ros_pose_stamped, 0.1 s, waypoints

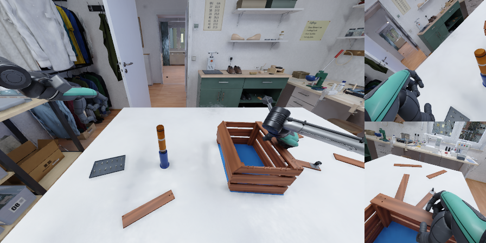R 574 -402 916, 44 -6 -90, -7 -100 3, 16, tips 17 25 106, 18 68 108, 6 45 63, -10 43 56, -22 42 51. L 555 305 1054, 16 -4 -99, -95 26 -17, 24, tips 16 -20 107, 16 -74 108, 6 -44 74, -10 -40 66, -22 -39 59. Base. Head 0 23. Camera 169 0 1276, 84 0 -54, 0 -100 0
right_pose: {position: {x: 0.5744, y: -0.4020, z: 0.9160}, orientation: {x: 0.973, y: -0.030, z: 0.226, w: 0.024}}
right_gripper: {position: 0.0159}
right_thumb: {thumb_x: 0.0172, thumb_y: 0.0253, thumb_z: 0.1065}
right_index: {index_x: 0.0176, index_y: 0.0678, index_z: 0.1081}
right_middle: {middle_x: 0.0061, middle_y: 0.0447, middle_z: 0.0632}
right_ring: {ring_x: -0.0098, ring_y: 0.0429, ring_z: 0.0558}
right_little: {little_x: -0.0219, little_y: 0.0416, little_z: 0.0506}
left_pose: {position: {x: 0.5548, y: 0.3055, z: 1.0535}, orientation: {x: -0.606, y: 0.791, z: -0.068, w: 0.051}}
left_gripper: {position: 0.0241}
left_thumb: {thumb_x: 0.0164, thumb_y: -0.0197, thumb_z: 0.1067}
left_index: {index_x: 0.0163, index_y: -0.0740, index_z: 0.1079}
left_middle: {middle_x: 0.0064, middle_y: -0.0436, middle_z: 0.0741}
left_ring: {ring_x: -0.0097, ring_y: -0.0400, ring_z: 0.0658}
left_little: {little_x: -0.0216, little_y: -0.0394, little_z: 0.0593}
base: {forward: 0.0000, left: 0.0000, turn_left: 0.000}
head: {pan: 0.000, tilt: 0.400}

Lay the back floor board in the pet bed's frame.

right_pose: {position: {x: 0.5756, y: -0.4032, z: 0.9144}, orientation: {x: 0.974, y: -0.030, z: 0.224, w: 0.024}}
right_gripper: {position: 0.0011}
right_thumb: {thumb_x: 0.0168, thumb_y: 0.0292, thumb_z: 0.1045}
right_index: {index_x: 0.0183, index_y: 0.0616, index_z: 0.1061}
right_middle: {middle_x: 0.0061, middle_y: 0.0447, middle_z: 0.0631}
right_ring: {ring_x: -0.0100, ring_y: 0.0424, ring_z: 0.0562}
right_little: {little_x: -0.0214, little_y: 0.0413, little_z: 0.0508}
left_pose: {position: {x: 0.5551, y: 0.3053, z: 1.0537}, orientation: {x: -0.606, y: 0.791, z: -0.065, w: 0.054}}
left_gripper: {position: 0.0246}
left_thumb: {thumb_x: 0.0163, thumb_y: -0.0198, thumb_z: 0.1066}
left_index: {index_x: 0.0161, index_y: -0.0739, index_z: 0.1080}
left_middle: {middle_x: 0.0064, middle_y: -0.0440, middle_z: 0.0737}
left_ring: {ring_x: -0.0097, ring_y: -0.0400, ring_z: 0.0653}
left_little: {little_x: -0.0215, little_y: -0.0394, little_z: 0.0593}
base: {forward: 0.0004, left: -0.0006, turn_left: 0.000}
head: {pan: 0.014, tilt: 0.403}
